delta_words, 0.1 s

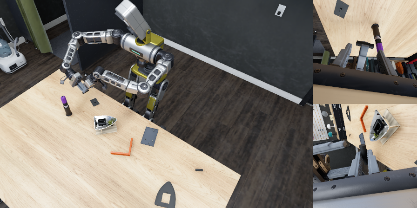R -433 1222 1128, 67 49 -56, -50 86 15, 14. L -405 1187 1116, -49 86 14, -56 -18 -81, 60. Base. Camera 2222, 4 76 64, 100 -5 0

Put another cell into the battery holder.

R right 0 close 3 L left 9 down 14 away 1 tipnear 1 close 3 B500500500
